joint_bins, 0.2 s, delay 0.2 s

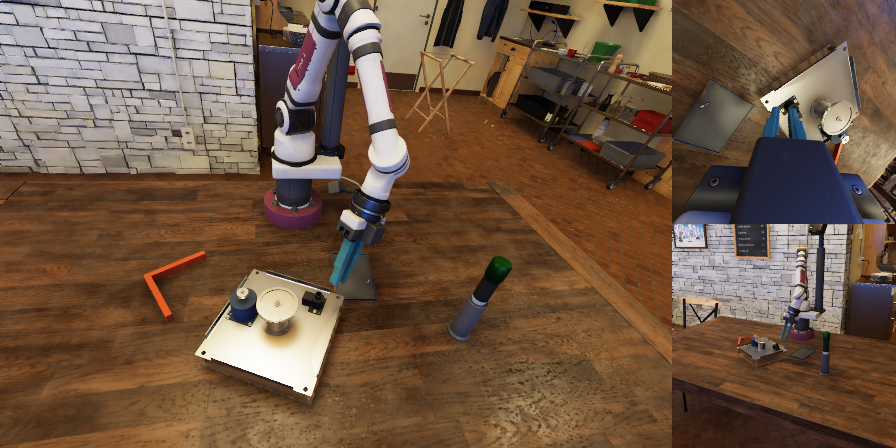R joints -21 24 118 -45 42 9, 372 60 880, 21 -27 -94, 45 -83 34, 12. Camera 755 -66 1329, -75 20 -62, 17 98 11

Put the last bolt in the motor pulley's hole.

112 134 130 121 129 96 38
